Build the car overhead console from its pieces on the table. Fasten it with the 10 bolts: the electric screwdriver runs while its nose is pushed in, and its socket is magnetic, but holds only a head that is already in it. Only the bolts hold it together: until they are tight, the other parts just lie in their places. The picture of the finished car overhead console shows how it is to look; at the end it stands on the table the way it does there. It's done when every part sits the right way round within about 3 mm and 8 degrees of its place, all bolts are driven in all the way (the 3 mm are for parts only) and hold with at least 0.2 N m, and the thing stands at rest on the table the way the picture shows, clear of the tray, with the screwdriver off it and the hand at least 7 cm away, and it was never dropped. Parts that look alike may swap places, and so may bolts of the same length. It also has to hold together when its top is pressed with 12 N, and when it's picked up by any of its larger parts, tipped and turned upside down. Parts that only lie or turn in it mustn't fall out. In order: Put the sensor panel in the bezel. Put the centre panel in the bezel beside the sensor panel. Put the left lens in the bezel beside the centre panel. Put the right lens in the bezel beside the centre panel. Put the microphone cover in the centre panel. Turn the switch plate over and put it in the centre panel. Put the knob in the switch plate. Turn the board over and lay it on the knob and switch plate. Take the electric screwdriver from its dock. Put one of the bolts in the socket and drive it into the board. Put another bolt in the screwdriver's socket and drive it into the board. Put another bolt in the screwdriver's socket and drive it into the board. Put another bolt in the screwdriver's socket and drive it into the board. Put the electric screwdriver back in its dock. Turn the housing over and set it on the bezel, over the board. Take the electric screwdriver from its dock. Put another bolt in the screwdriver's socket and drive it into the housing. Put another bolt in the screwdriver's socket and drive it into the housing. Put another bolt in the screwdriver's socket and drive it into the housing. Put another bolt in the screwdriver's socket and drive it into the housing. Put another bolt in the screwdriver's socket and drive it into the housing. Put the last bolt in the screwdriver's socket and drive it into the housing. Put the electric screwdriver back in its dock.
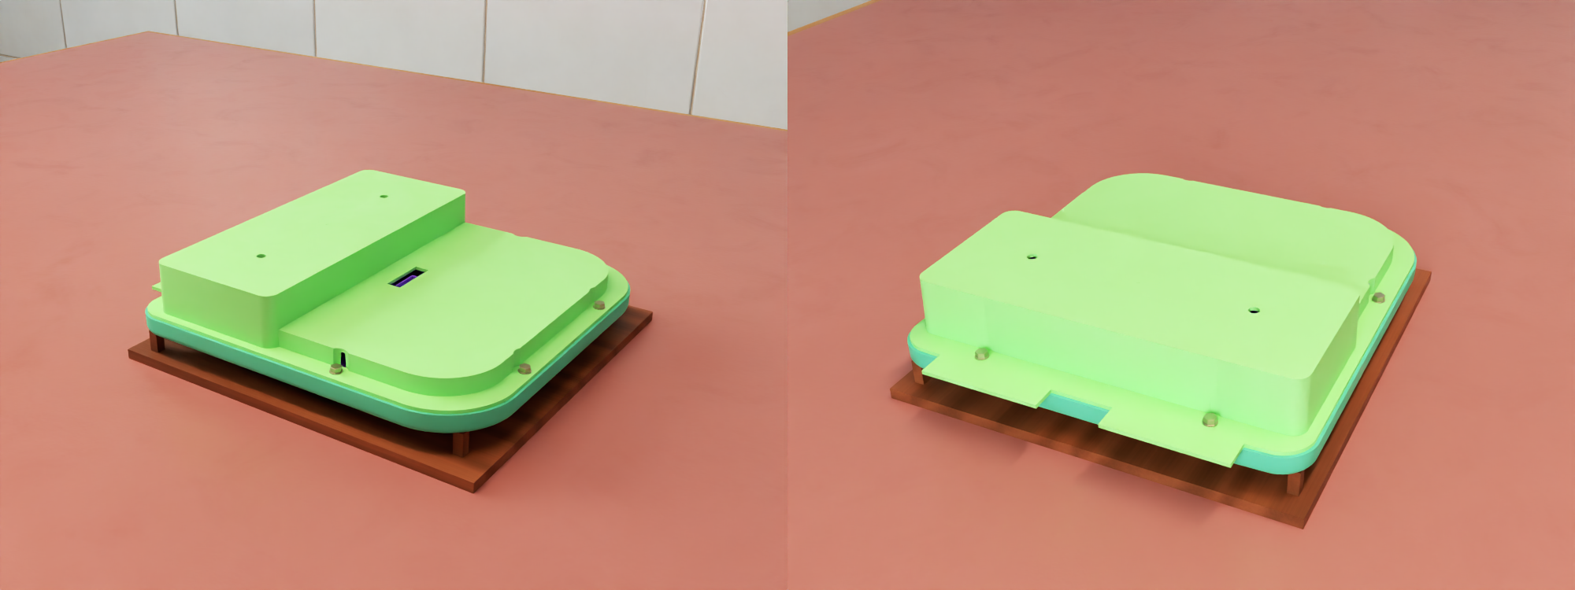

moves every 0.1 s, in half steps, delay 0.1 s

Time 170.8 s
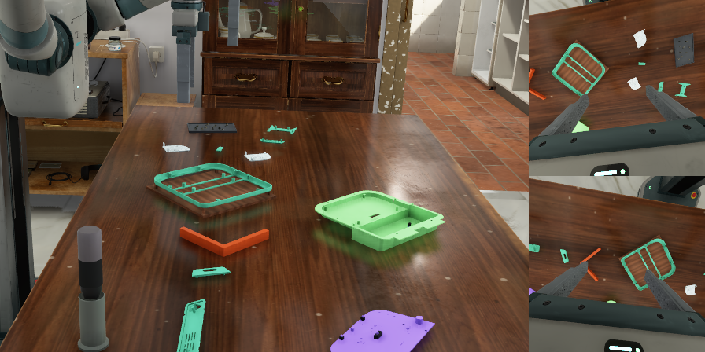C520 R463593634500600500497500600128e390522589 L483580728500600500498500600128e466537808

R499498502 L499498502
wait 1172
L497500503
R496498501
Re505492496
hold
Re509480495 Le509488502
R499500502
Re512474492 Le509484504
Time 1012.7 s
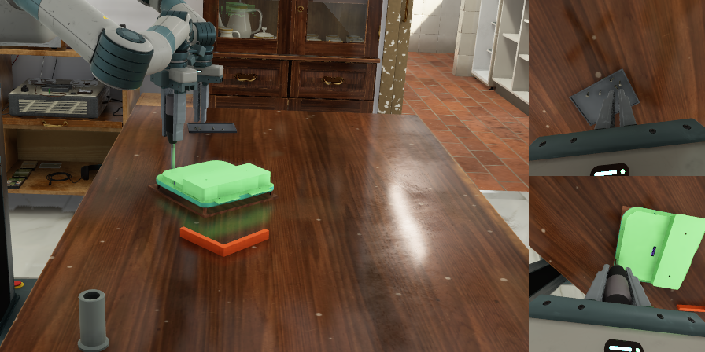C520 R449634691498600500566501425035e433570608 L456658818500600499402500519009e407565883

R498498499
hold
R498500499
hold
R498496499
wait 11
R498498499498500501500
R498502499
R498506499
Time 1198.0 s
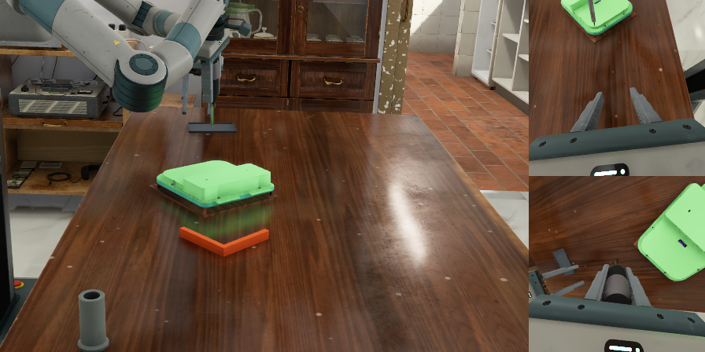C520 R472614719500595530468528410035e439585628 L456639775499586448401491487060e401587874

R583512419459500501500e549394499 L484424613539476512500
R573536426463500502500e537424506 L480422614540474510500
R555554443471500500500 L479418612540474508500
R537560461481500499500 L481416609539474506500
R521554478 L483418609539474506500
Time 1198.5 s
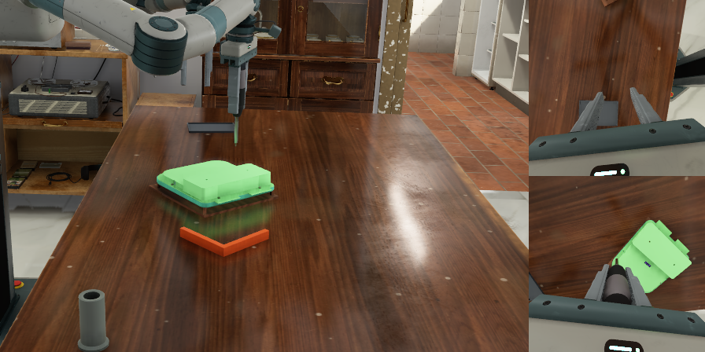C520 R487620705498600504468503405035e448566628 L453623799500596473406491466060e401572883

R505546488 L482424607538474504500
R500532494 L483436594534476503500
R497520497 L484448577526482503500
L489466549518488503500
R498504501 L492480525
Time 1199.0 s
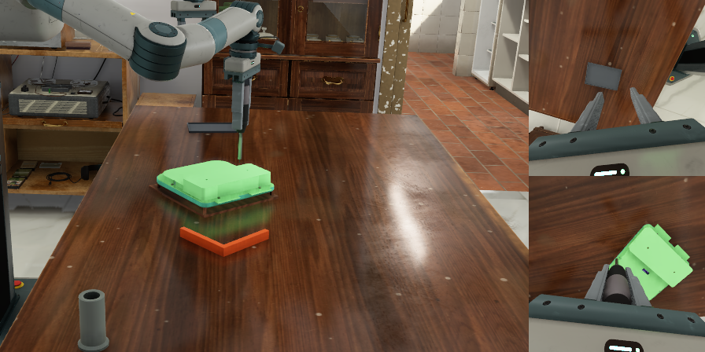C520 R489628703499600501468501405035e448569629 L450610819501600496414499449060e400560888

R498500501
hold
hold
R496496499
hold
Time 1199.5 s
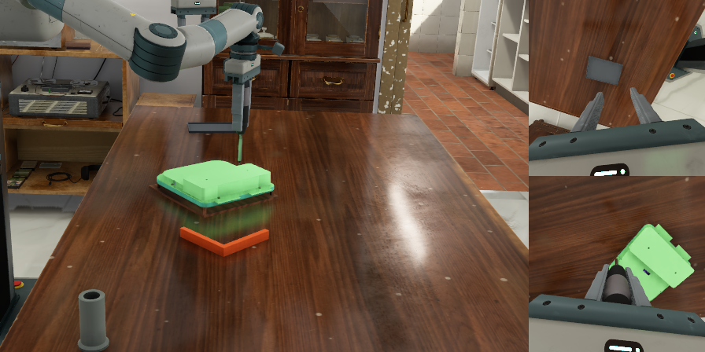C520 R489629703499600501468501405035e447570629 L449608821500600499415499448060e400558888

hold
hold
hold
hold
hold
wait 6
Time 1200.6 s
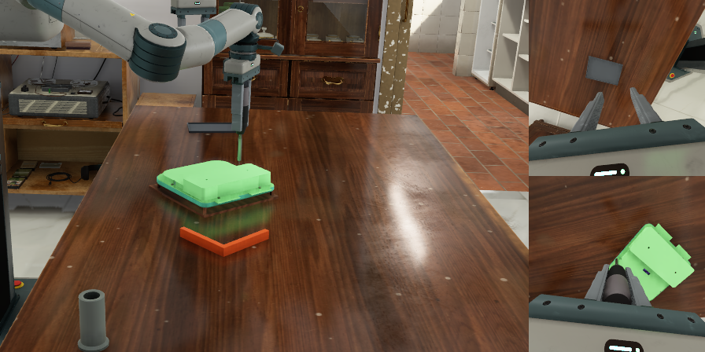C520 R489629703499600501468501405035e447570629 L449608821500600499415499448060e400558888

hold
hold
hold
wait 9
R499498496
R498502494
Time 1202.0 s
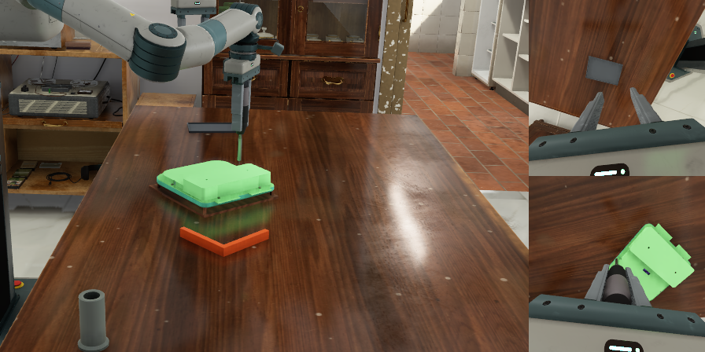C520 R489629703499600501468501405035e447570629 L449608821500600499415499448060e400558888

R499506490
R499506490
R499506490
R497506490
R498506492
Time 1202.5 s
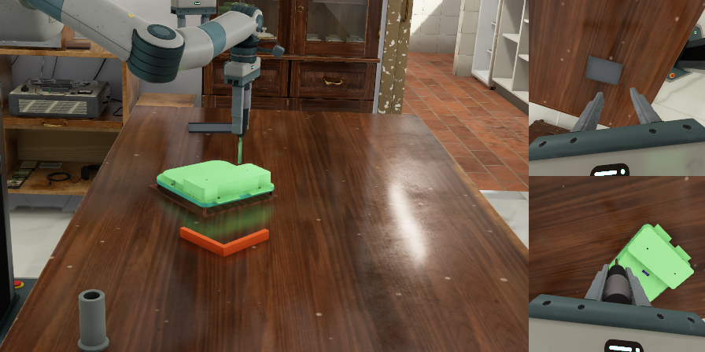C520 R489631701499600501468501405035e447570628 L449608821500600499415499448060e400558888

R496504495
R498502499
R496502501
hold
R498500499
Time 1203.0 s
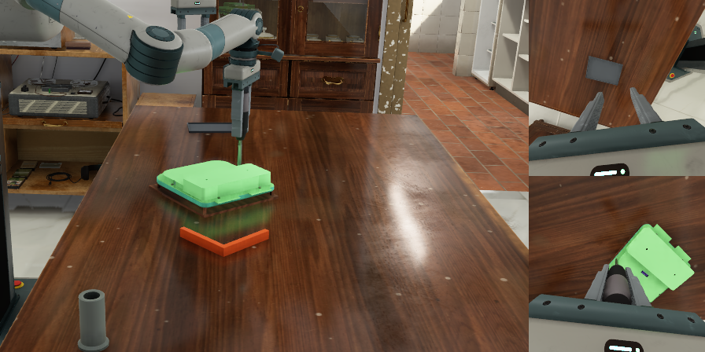C520 R489632701499600501468501405035e446571627 L449608821500600499415499448060e400558888

R498500499
R497502497
R497502497
R499502496
R499500498
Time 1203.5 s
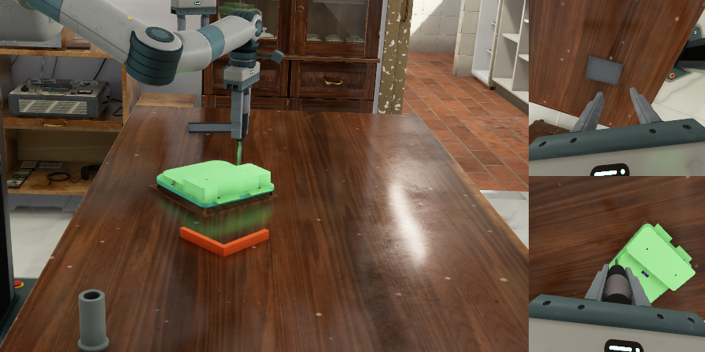C520 R489633701499600501468501405035e446572627 L449608821500600499415499448060e400558888

R498500501
R498496501
hold
hold
hold
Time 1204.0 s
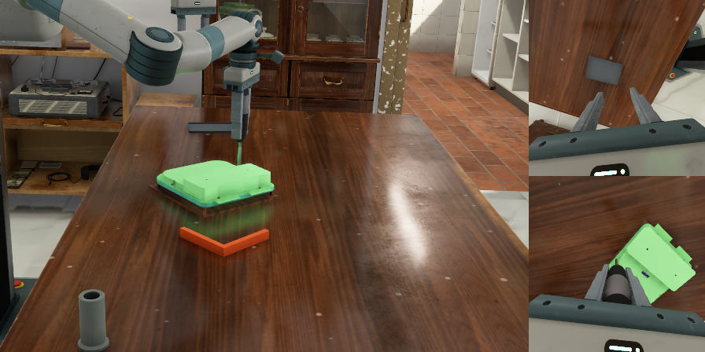C520 R489634701499600501468501405035e446572627 L449608821500600499415499448060e400559888

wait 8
R498500499
R498506499
R498510499
R498514499
R498510499
hold
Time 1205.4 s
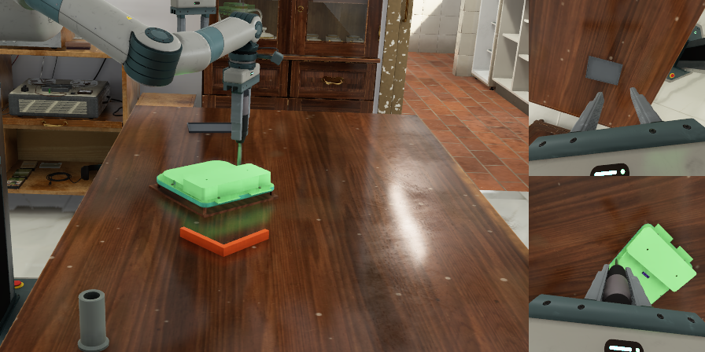C520 R489634701499600501468501405035e446572627 L449608821500600499415499448060e400558888

hold
hold
hold
R497508497
hold
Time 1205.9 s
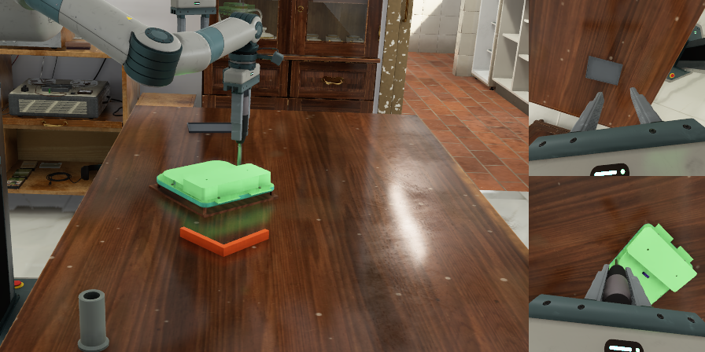C520 R489634701499600501468501405035e446572627 L449608821500600499415499448060e400559888

R498508499
hold
hold
hold
R497508497
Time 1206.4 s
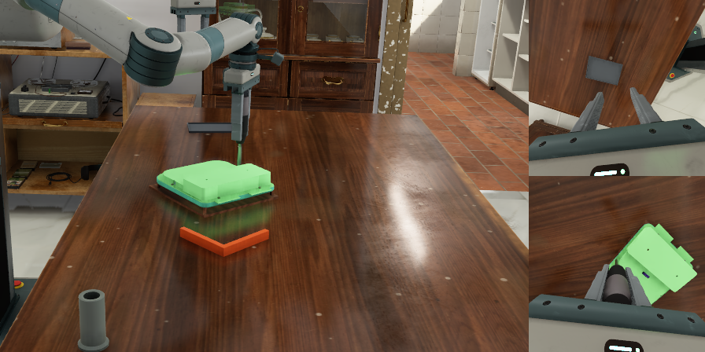C520 R489635701499600501468501405035e446572627 L449608821500600499415499448060e400559888

hold
hold
hold
hold
hold
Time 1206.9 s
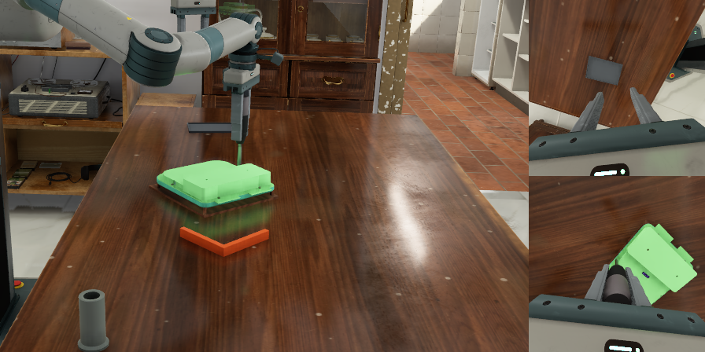C520 R489635701499600501468501405035e445572627 L449608821500600499415499448060e400559888

hold
hold
hold
hold
hold
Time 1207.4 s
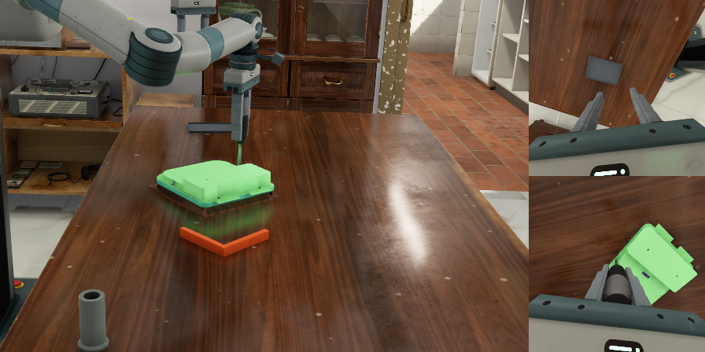C520 R489635701499600501468501405035e445572627 L449608821500600499415499448060e400559888

hold
hold
hold
hold
hold
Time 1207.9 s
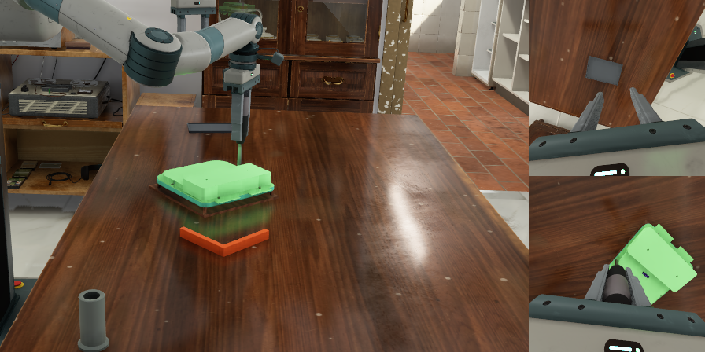C520 R489635701499600501468501405035e445572627 L449608821500600499415499448060e400559888

hold
hold
hold
hold
hold
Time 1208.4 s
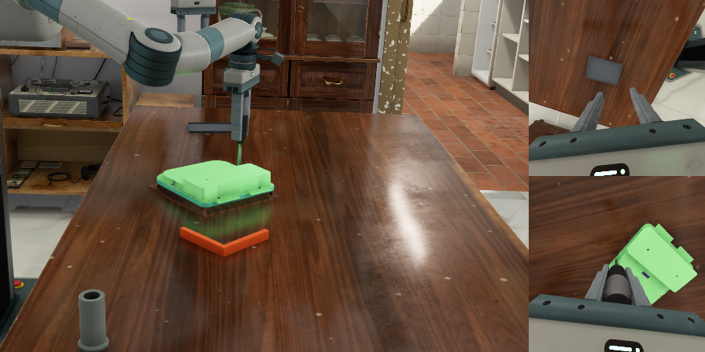C520 R489635701499600501468501405035e445572627 L449608821500600499415499448060e400559888

hold
hold
hold
hold
hold
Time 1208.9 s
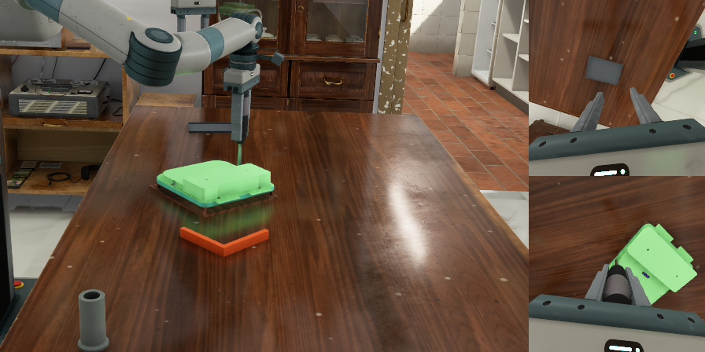C520 R489635701499600501468501405035e445572627 L449608821500600499415499448060e400559888

hold
hold
hold
hold
hold
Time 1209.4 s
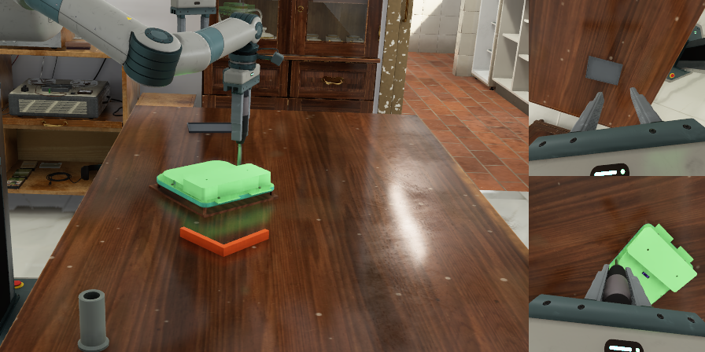C520 R489635701499600501468501405035e445572627 L449608821500600499415499448060e400559888

hold
hold
hold
hold
R495508497
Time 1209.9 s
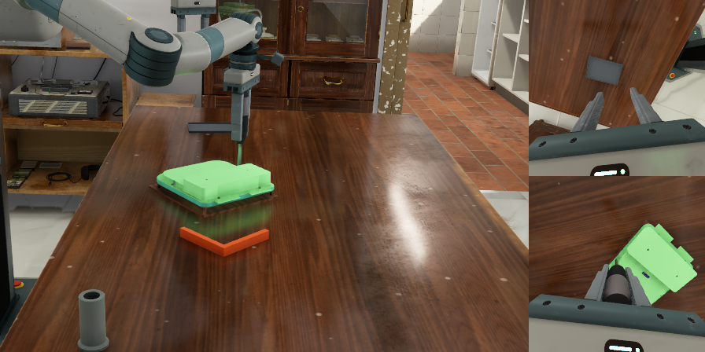C520 R489635701499600501468501405035e445572627 L449608821500600499415499448060e400559888

hold
R495508495
hold
R497508497
hold
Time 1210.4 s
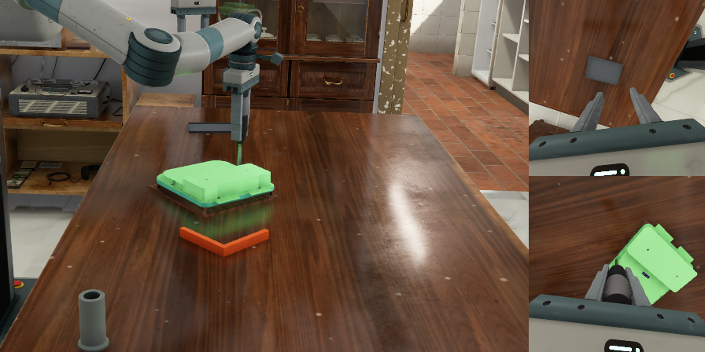C520 R489635701500600502468501405035e445572627 L449608821500600499415499448060e400559888

hold
hold
hold
R495510497
hold
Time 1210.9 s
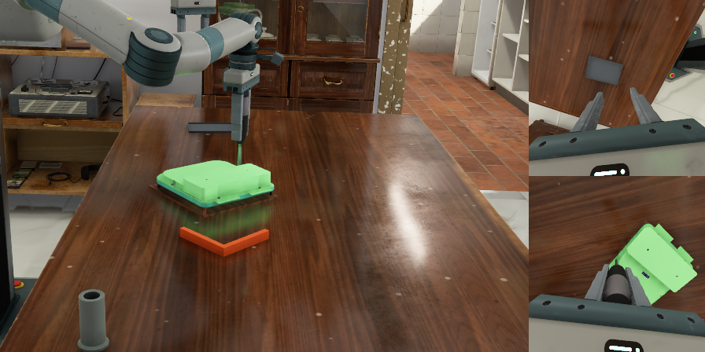C520 R489635701499600501468501405035e445572627 L449608821500600499415499448060e400559888

R495508497
hold
hold
hold
hold
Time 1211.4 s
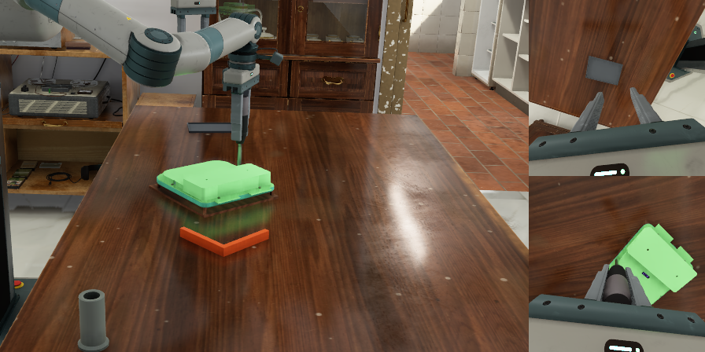C520 R489635701499600501468501405035e445572627 L449608821500600499415499448060e400559888

hold
hold
R497510497
hold
R497508497
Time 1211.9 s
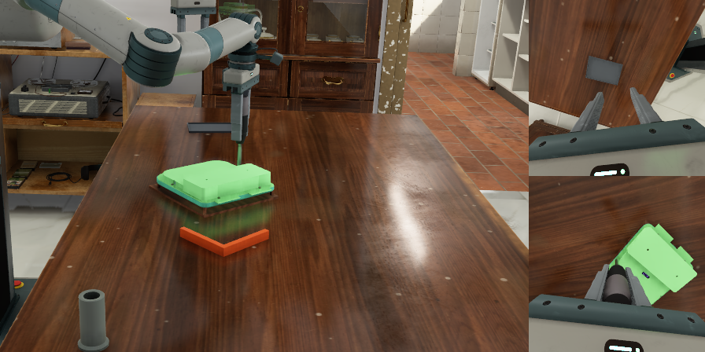C520 R489635701499600502468501405035e445572627 L449608821500600499415499448060e400559888

hold
R495508497
hold
hold
hold
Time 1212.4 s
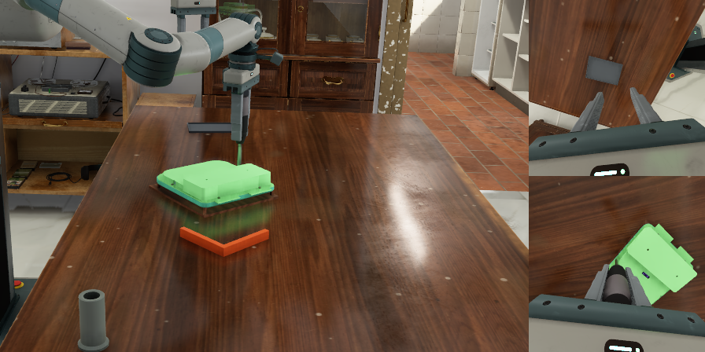C520 R489635701499600502468501405035e445572627 L449608821500600499415499448060e400559888

R497510497
hold
R495508497
hold
R495508497
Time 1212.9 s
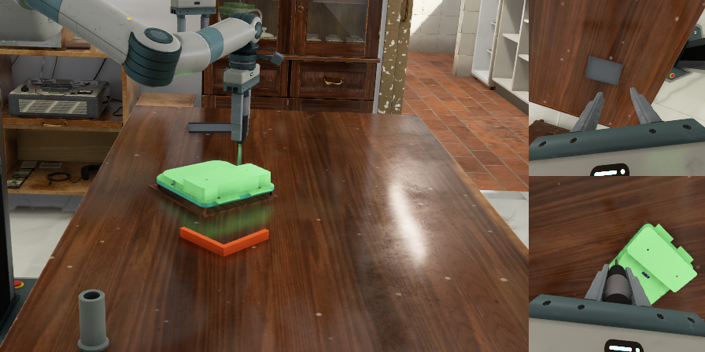C520 R489635701499600502468501405035e445572627 L449608821500600499415499448060e400559888

hold
hold
hold
hold
R497510497
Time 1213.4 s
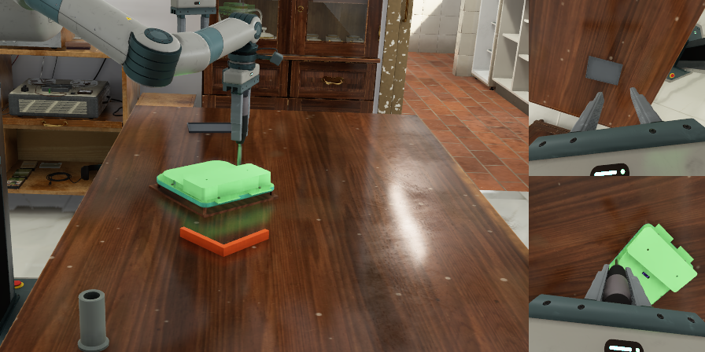C520 R489635701499600502468501405035e445572627 L449608821500600499415499448060e400559888

hold
hold
hold
hold
hold
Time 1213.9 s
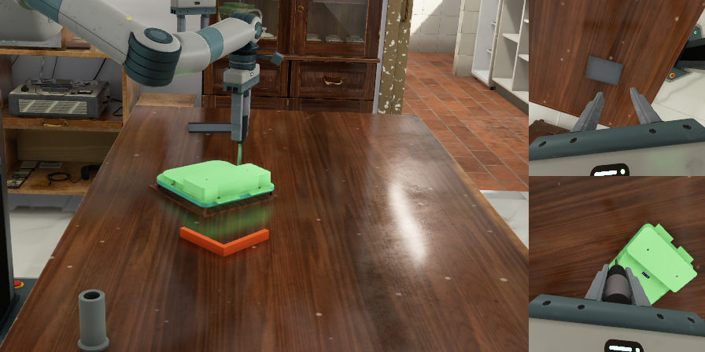C520 R489635701499600502468501405035e445572627 L449608821500600499415499448060e400559888

hold
R495508497
hold
hold
R495508495
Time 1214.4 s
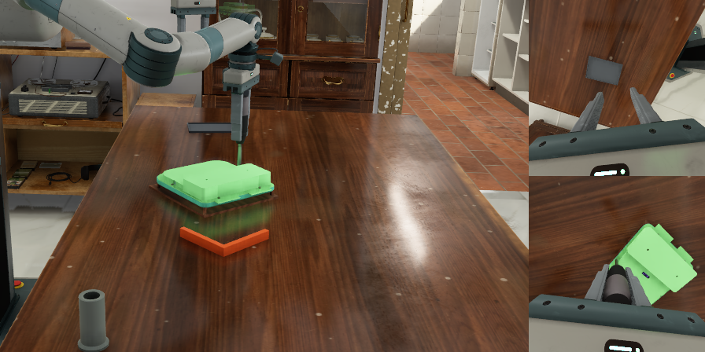C520 R489635701499600501468501405035e445572627 L449608821500600499415499448060e400559888

hold
hold
hold
hold
hold
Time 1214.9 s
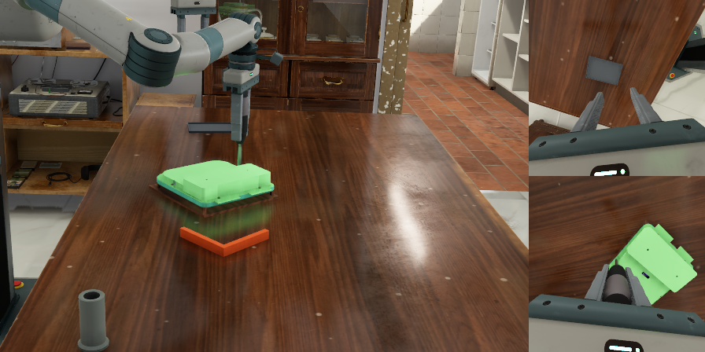C520 R489635700500600502468502405035e445572627 L449608821500600499415499448060e400559888

R493510498
hold
R495508495
R495508495499500502500
hold
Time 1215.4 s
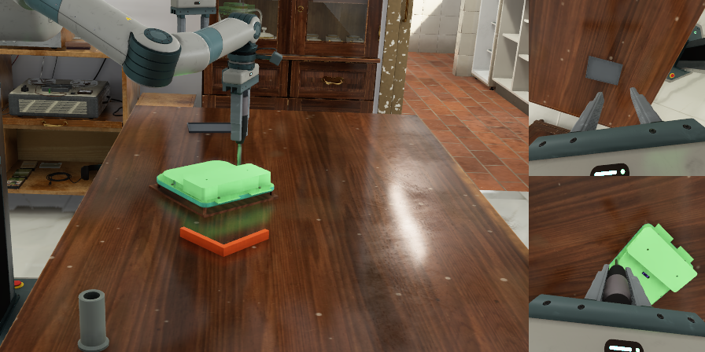C520 R489635701500600502468502405035e445572627 L449608821500600499415499448060e400559888

hold
R495510497
hold
R495508497
hold
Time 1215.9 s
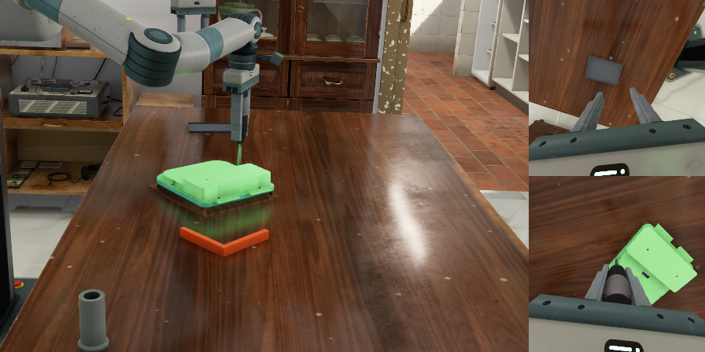C520 R489635701500600501468501405035e445572627 L449608821500600499415499448060e400559888

hold
hold
hold
hold
hold
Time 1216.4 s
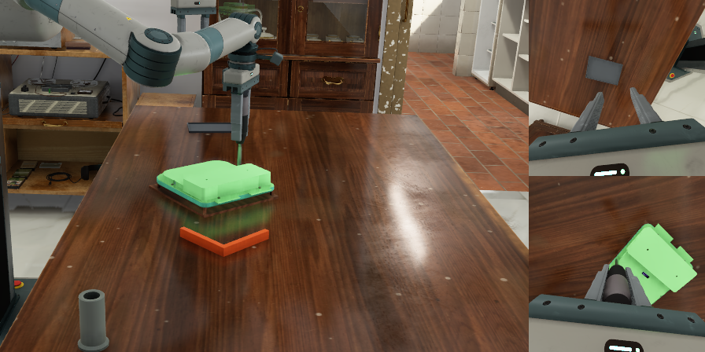C520 R489635701500600501468501405035e445572627 L449608821500600499415499448060e400559888

R495510495
hold
hold
hold
R495508497
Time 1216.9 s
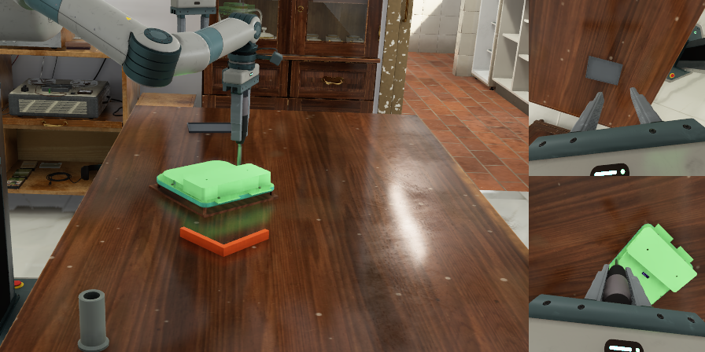C520 R489635700500600501468501405035e445572627 L449608821500600499415499448060e400559888

hold
hold
hold
R495510495
hold
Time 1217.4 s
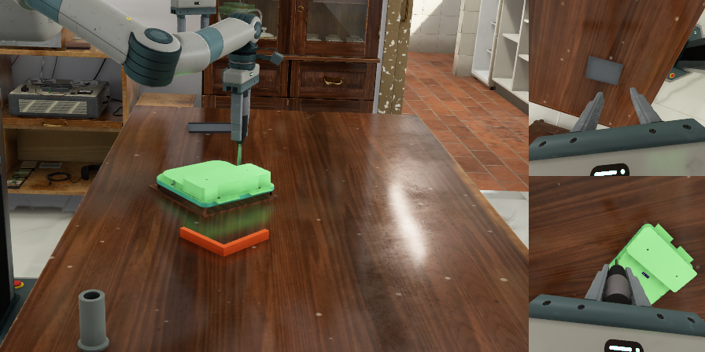C520 R489635701500600501468501405035e445572627 L449608821500600499415499448060e400559888

hold
R495508497
hold
hold
R495510495
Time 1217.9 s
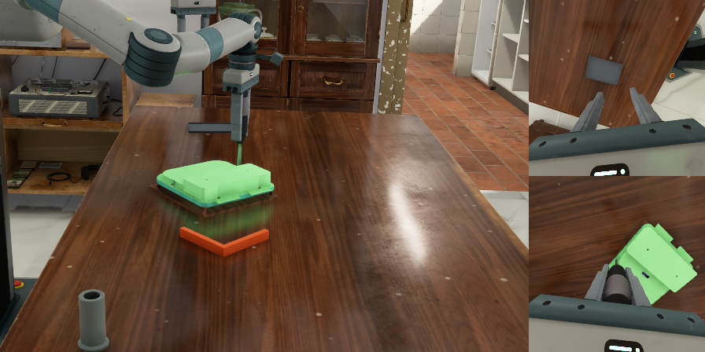C520 R489635701500600501468501405035e445572627 L449608821500600499415499448060e400559888

hold
hold
hold
hold
hold
